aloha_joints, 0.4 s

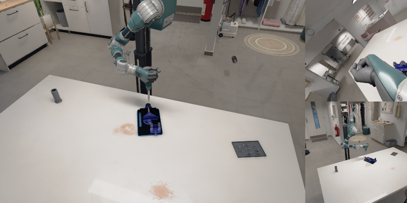R joints -45 6 56 122 119 -52 8, 273 -363 278, 67 74 -9, 74 -67 -1, 0, tips 35 65 102, 20 39 67, 5 36 69, -9 30 67, -21 29 67. Torso joints 774. Base. Camera 733 -1169 886, -40 63 -66, 84 54 0
[-0.779, 0.104, 0.986, 2.129, 2.078, -0.915, 0.144, 0.00, 0.035, 0.065, 0.102, 0.020, 0.039, 0.067, 0.005, 0.036, 0.069, -0.009, 0.030, 0.067, -0.021, 0.029, 0.067, 0.774, 0.000, 0.000, 0.000]

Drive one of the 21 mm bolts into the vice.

[-0.743, 0.081, 0.955, 2.056, 2.075, -0.976, 0.039, 0.00, 0.034, 0.067, 0.100, 0.020, 0.044, 0.057, 0.005, 0.042, 0.055, -0.011, 0.040, 0.050, -0.022, 0.040, 0.044, 0.775, 0.000, 0.000, 0.000]
